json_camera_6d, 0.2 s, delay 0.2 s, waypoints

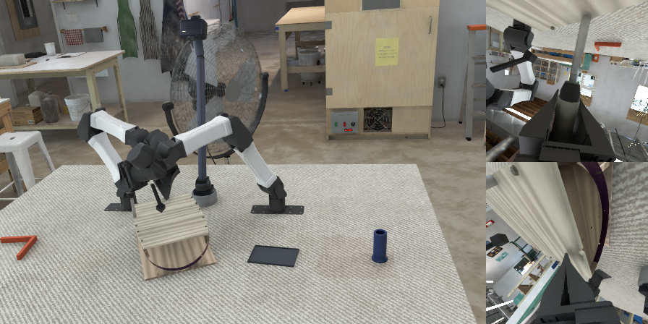R -274 124 1696, 57 78 -25, -3 33 94, 0. L -387 85 1572, -78 11 62, -55 35 -76, 29. Camera 852, -8 -92 -37
{"right": {"position": [-0.274, 0.124, 1.696], "rotation": [-0.823, 0.528, -0.211, -0.032, 0.327, 0.944], "gripper": 0.000}, "left": {"position": [-0.387, 0.085, 1.572], "rotation": [0.296, 0.931, 0.211, -0.554, 0.348, -0.756], "gripper": 0.029}}

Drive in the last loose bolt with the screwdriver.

{"right": {"position": [-0.273, 0.123, 1.696], "rotation": [-0.823, 0.527, -0.211, -0.033, 0.326, 0.945], "gripper": 0.000}, "left": {"position": [-0.388, 0.081, 1.570], "rotation": [0.303, 0.930, 0.210, -0.552, 0.351, -0.757], "gripper": 0.019}}
